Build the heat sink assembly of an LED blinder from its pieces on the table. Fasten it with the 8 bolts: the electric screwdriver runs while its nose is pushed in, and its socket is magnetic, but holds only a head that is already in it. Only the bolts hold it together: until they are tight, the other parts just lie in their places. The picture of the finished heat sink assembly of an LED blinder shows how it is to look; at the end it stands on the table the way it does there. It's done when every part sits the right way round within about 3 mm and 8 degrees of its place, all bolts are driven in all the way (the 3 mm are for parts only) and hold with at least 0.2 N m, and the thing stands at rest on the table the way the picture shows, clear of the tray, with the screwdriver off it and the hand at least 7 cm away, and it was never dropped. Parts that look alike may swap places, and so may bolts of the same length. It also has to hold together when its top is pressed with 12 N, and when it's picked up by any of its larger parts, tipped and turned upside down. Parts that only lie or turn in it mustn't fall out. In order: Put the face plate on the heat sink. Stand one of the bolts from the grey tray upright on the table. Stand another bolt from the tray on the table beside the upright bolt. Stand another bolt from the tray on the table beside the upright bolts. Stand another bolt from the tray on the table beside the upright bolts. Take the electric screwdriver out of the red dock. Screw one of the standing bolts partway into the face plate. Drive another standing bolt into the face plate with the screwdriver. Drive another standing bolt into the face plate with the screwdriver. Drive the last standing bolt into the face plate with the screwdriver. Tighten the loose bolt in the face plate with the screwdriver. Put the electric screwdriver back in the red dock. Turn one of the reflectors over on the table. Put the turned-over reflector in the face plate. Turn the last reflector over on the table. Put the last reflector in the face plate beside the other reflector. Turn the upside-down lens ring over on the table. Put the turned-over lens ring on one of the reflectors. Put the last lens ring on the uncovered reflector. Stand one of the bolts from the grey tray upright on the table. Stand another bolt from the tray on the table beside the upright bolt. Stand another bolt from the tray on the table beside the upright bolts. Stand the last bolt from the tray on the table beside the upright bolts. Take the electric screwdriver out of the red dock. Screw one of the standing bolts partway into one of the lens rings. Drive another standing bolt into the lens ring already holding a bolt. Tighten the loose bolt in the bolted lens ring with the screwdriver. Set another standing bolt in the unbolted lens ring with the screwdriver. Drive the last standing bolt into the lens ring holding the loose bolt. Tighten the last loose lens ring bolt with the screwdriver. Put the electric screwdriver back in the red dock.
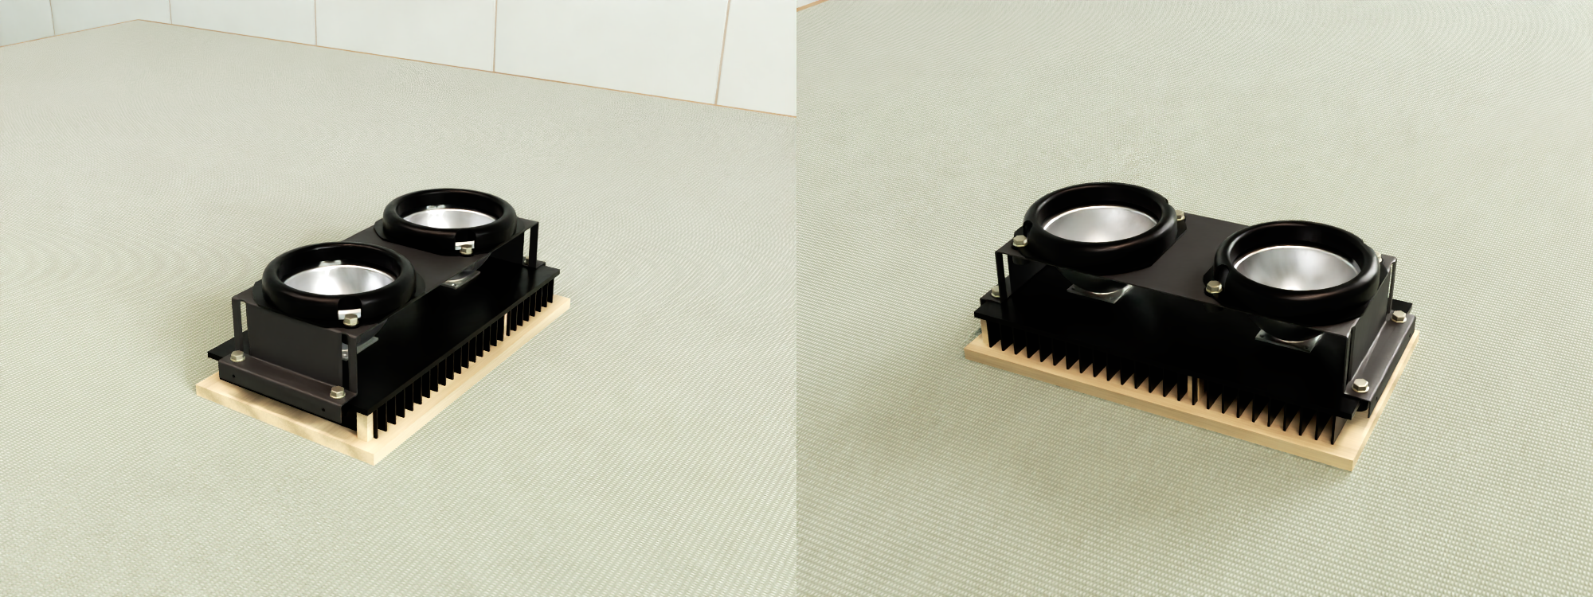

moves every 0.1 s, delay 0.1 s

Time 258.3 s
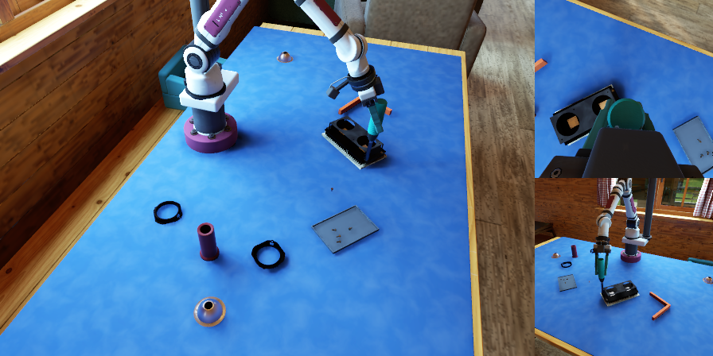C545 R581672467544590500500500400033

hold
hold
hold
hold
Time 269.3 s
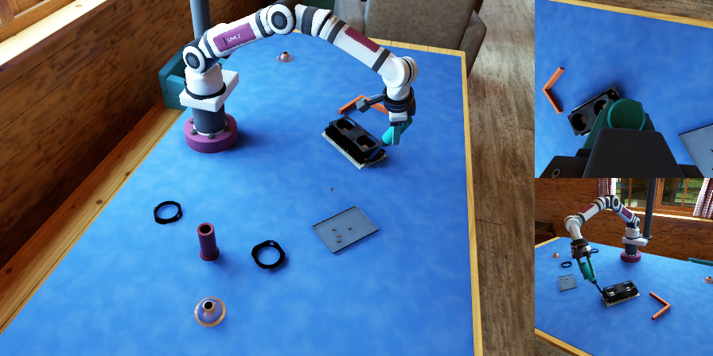C545 R590670456525592530497532405033

R496481495499498498500
R488487493497495497500
R478495490495491495500
R466501487493487493500
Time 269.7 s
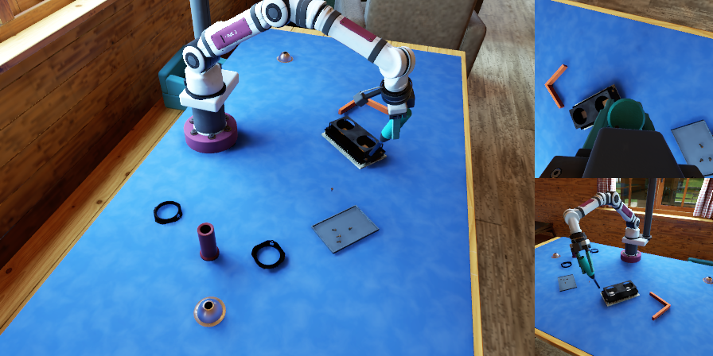C545 R585665453528592528505528404033

R456502485491483492500
R451503483490481491500
R450505484490481491500
R455505486491483492500
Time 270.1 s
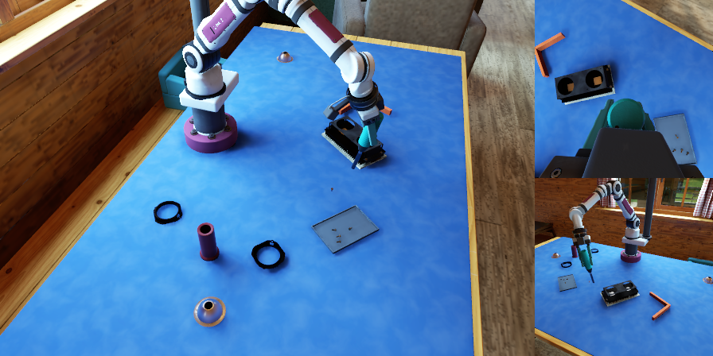C545 R566667446535591523532511406033

R462504488492486494500
R472505491495489496500
R483508495497493497500
R492510497
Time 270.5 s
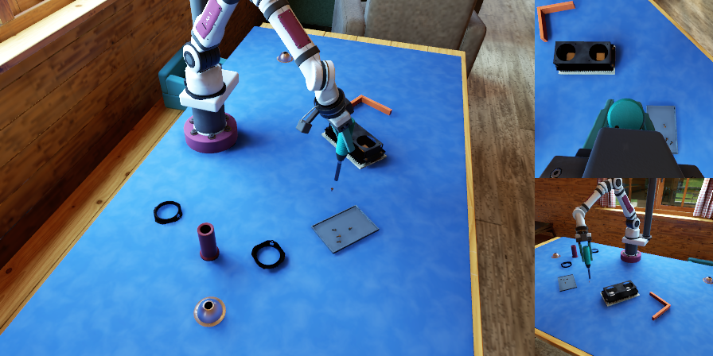C545 R554669442539589522547501412033

R497508498499499500500
R499505498
hold
hold
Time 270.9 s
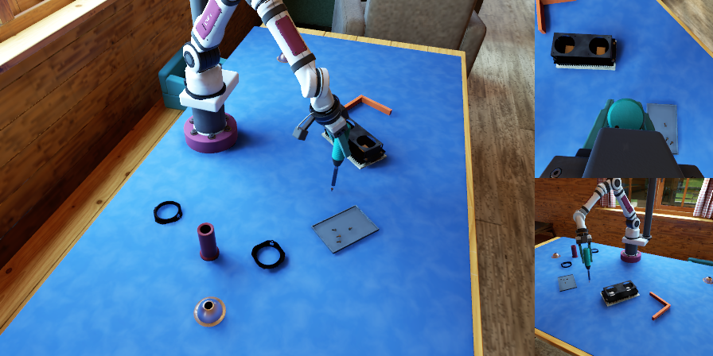C545 R553672442539590521548500412033

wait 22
R500501500
R500504499
R499505499
R499505499
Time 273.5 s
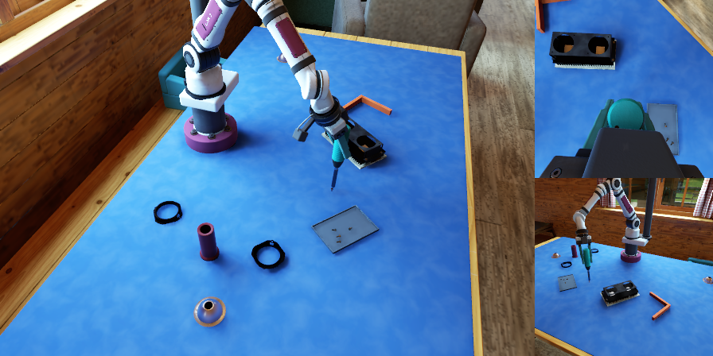C545 R553673441539590521548500412033

hold
hold
R499499500
hold
hold
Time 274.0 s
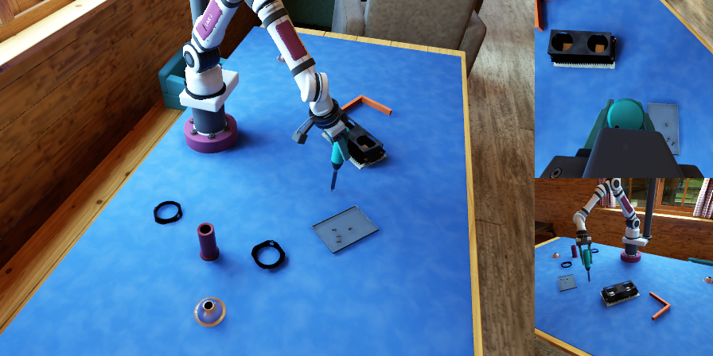C545 R553674441539590521548500412033

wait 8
R500500500
R500501499
hold
hold
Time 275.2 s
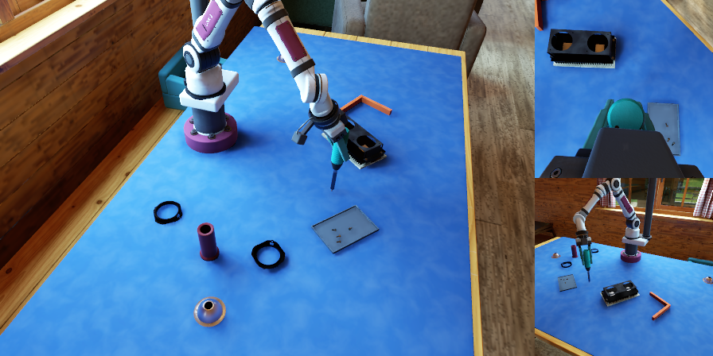C545 R553675441539590521548500412033

hold
hold
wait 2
R500500500
hold
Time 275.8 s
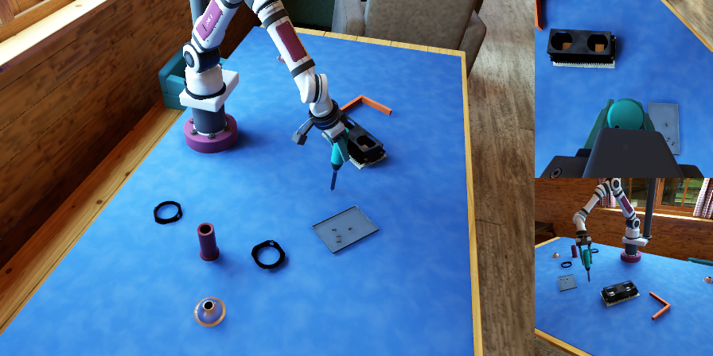C545 R553675441539590521548500412033

hold
hold
hold
hold
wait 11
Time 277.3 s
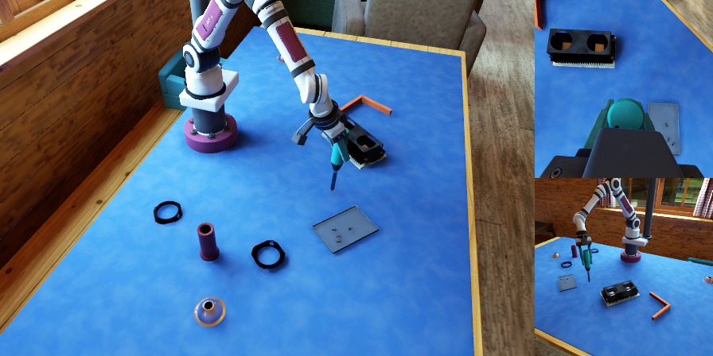C545 R553675441539590521548500412033

hold
hold
R500495500
R500490501
R500482502500499500500
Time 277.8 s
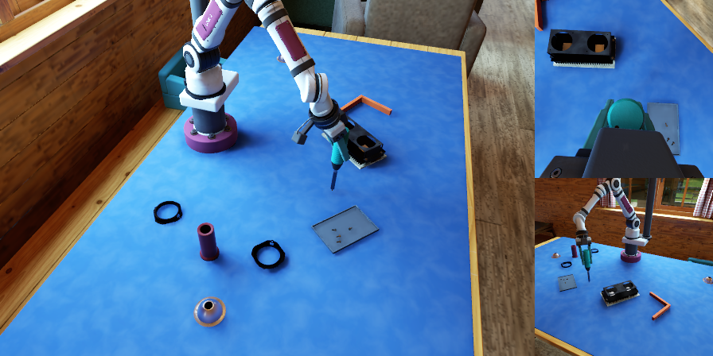C545 R553673441539590521548500412033

R501476503500498500500
R502476510500495500500
R503480519500492500500
R505482529501487500500
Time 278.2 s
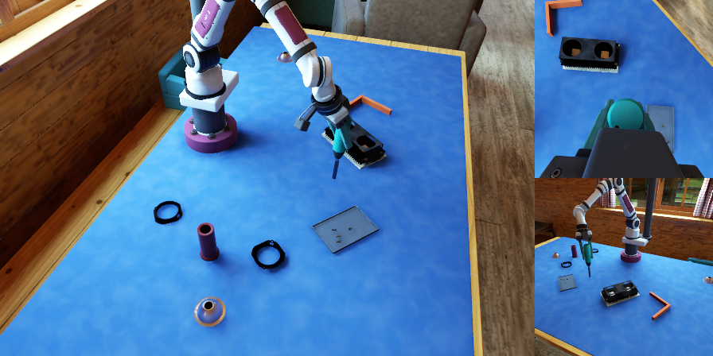C545 R554664446537590523554499416033

R506483537501483500500
R508485545501479499500
R509486551501477499500
R510488553501476500500
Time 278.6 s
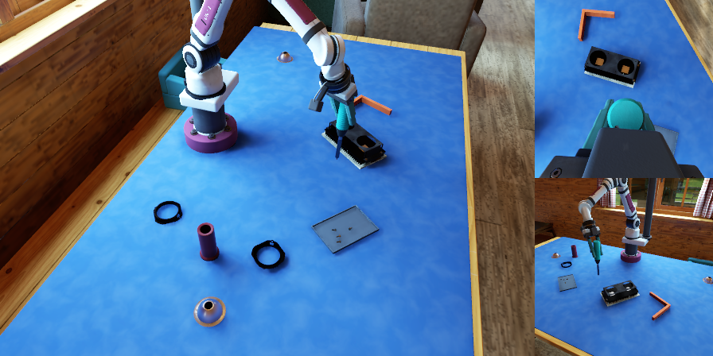C545 R557658463529590533575500434033

R510490553500476500500
R510491553501476500500
R509492553501476499500
R509496553501476499500
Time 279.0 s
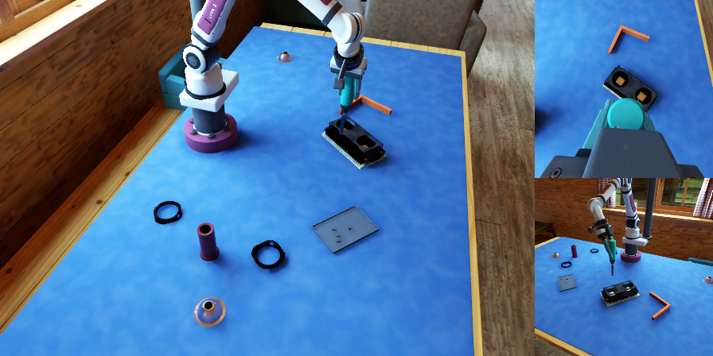C545 R561654485516590540593500463033

R508499552501476500500
R508502549501477500500
R509504546501478500500
R508508540501482499500
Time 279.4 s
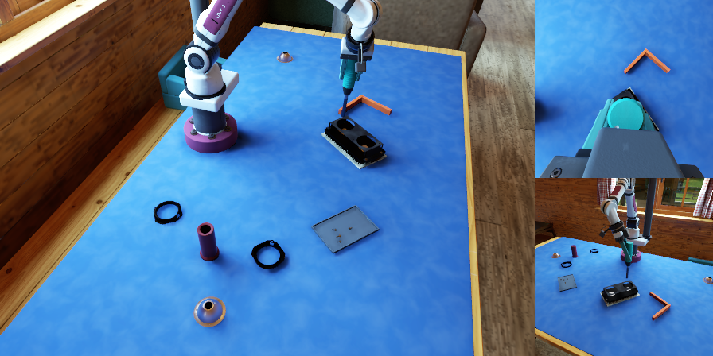C545 R564655505501590544600501496033

R506512532501485499500
R505516521501490500500
R504519511501494500500
R503520505
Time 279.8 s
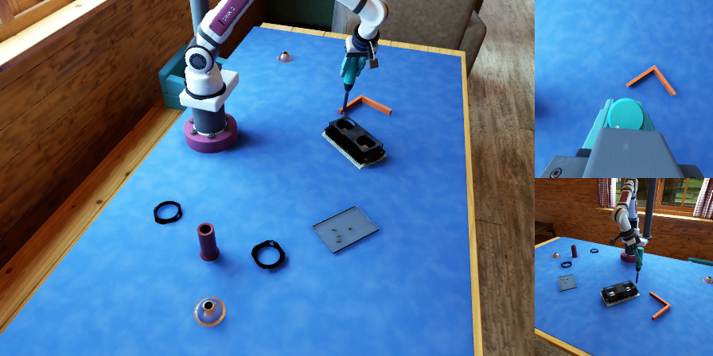C545 R566662515494590544599500512033

R501518501
R501513499
R501508499
hold
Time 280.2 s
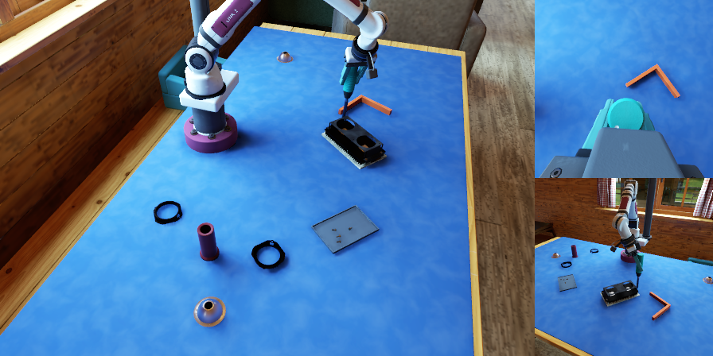C545 R567668515495589544599500512033

hold
hold
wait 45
R500501500
R500502499
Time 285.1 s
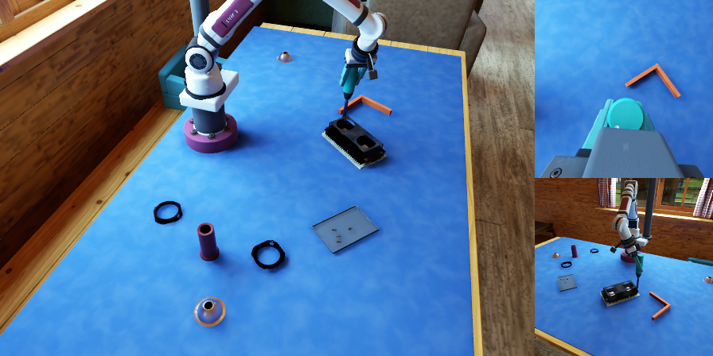C545 R567668515495590544599500512033

R500503499
R500502499
R500502500
R500501500
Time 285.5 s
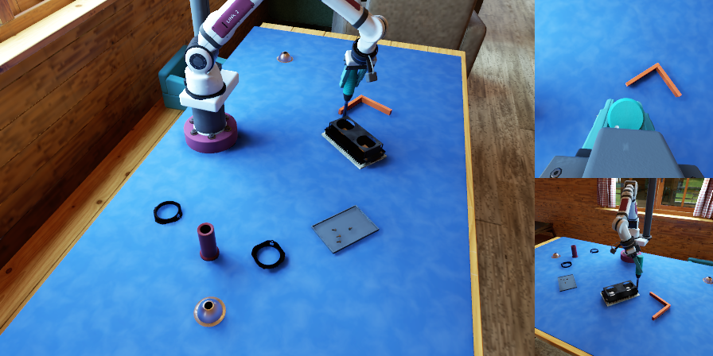C545 R567670515495589544599500512033

R500501500
R501501499
R501501499
hold
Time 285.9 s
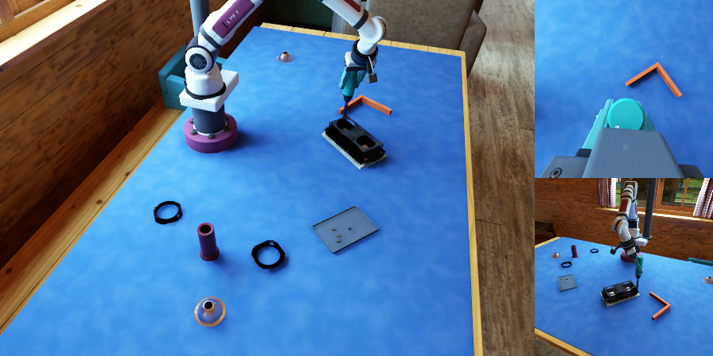C545 R567670515494589545599500512033

R500499500
hold
hold
hold
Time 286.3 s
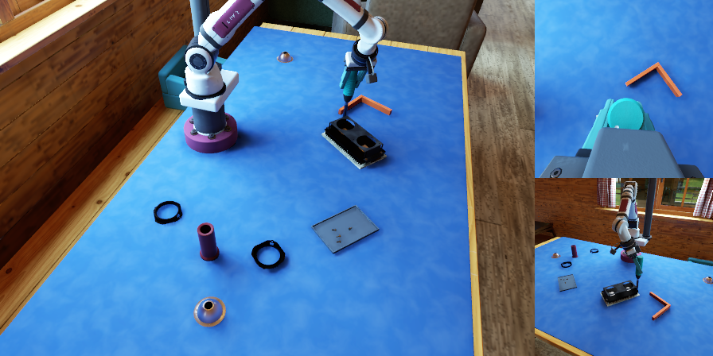C545 R567670515495589544599500512033

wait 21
R500500500
R499501500
R499502500
R500504500
hold
R500503500
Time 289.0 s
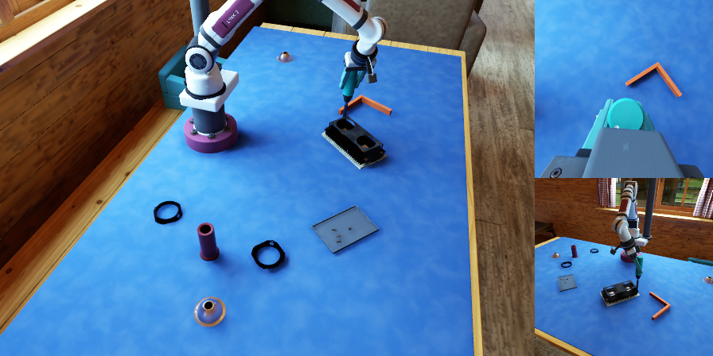C545 R567671515495589544599500512033

hold
R500503500
hold
hold
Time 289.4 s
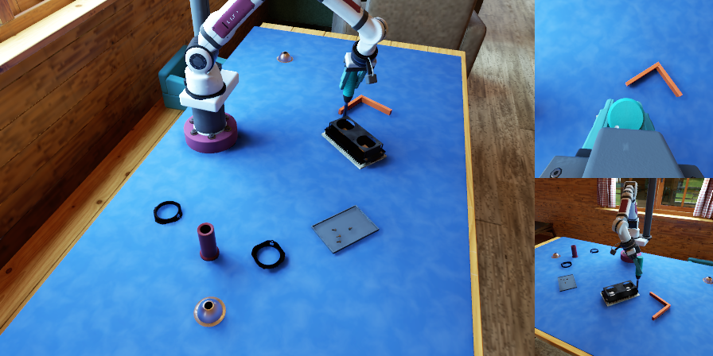C545 R567671515495589544599500512033

R499503500
hold
R500503500
R500503501
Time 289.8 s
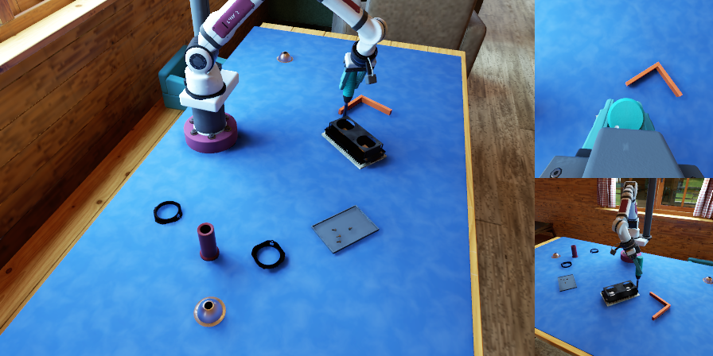C545 R567671515495589544599500512033

R500504501
hold
hold
hold
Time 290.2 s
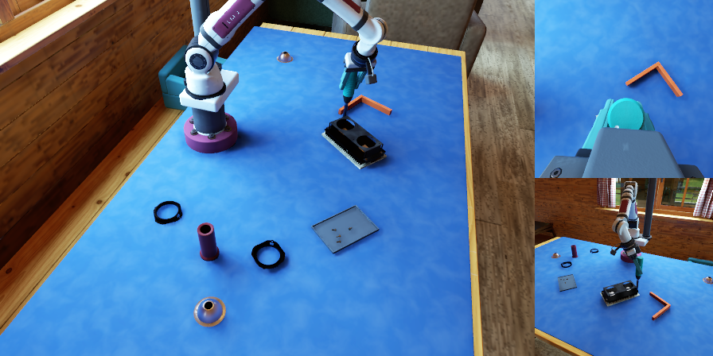C545 R567671515495590544599500512033

hold
hold
R500504500
hold
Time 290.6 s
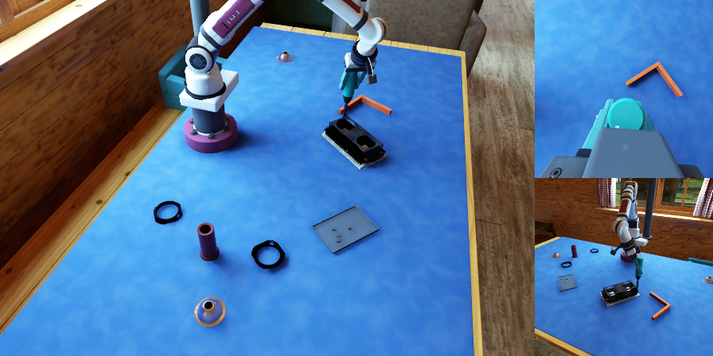C545 R567671515495590544599500512033

hold
hold
hold
hold
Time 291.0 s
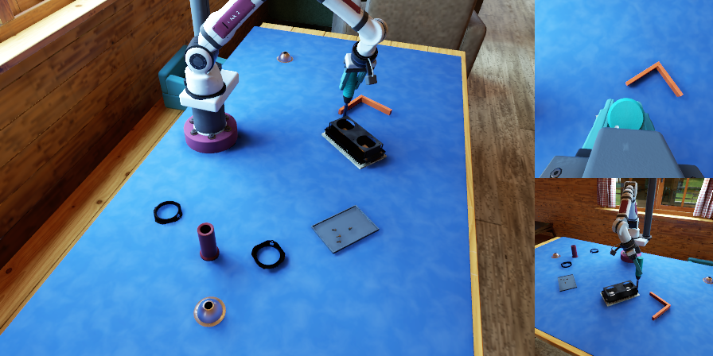C545 R567671515495590544599500512033

hold
hold
hold
hold
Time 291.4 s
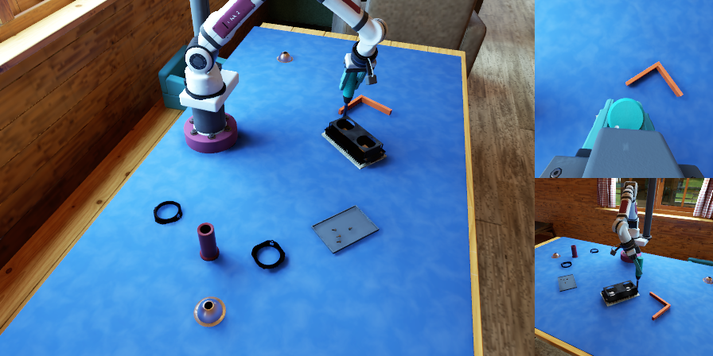C545 R567672515495590544599500512033

hold
hold
hold
hold
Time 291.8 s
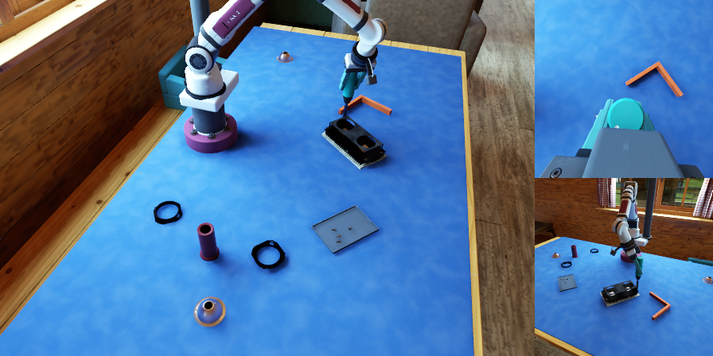C545 R567672515495590544599500512033

hold
hold
hold
hold
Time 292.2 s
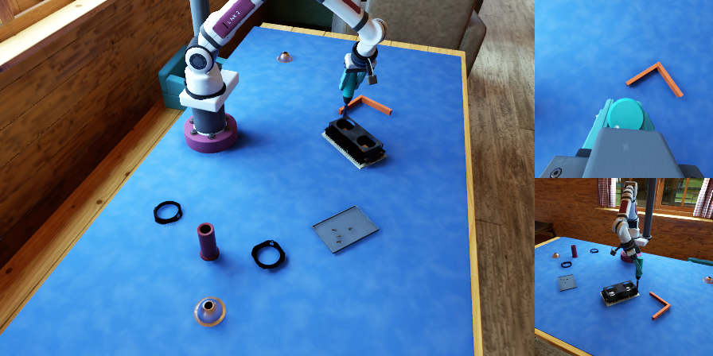C545 R567672515494590544599500513033

hold
hold
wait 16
R500501500
R500500500
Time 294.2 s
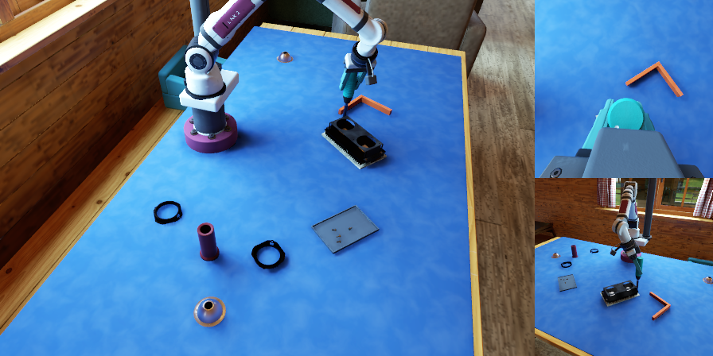C545 R567672515495590544599500512033

R500500500
hold
R499501500
R499501501499500500500
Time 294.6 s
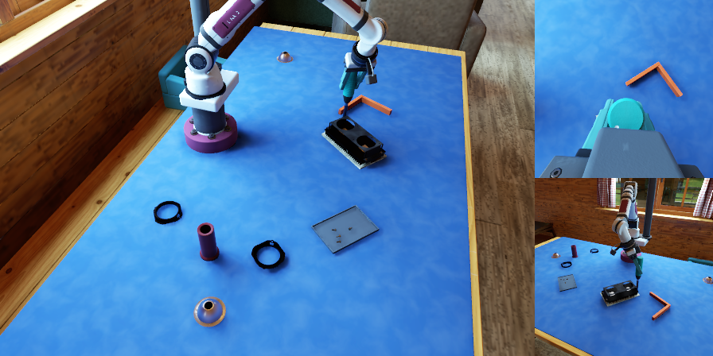C545 R567671515495589544599500512033

R499501502498500499500
R498501502498500499500
R497501503497500498500
R497501504496500498500
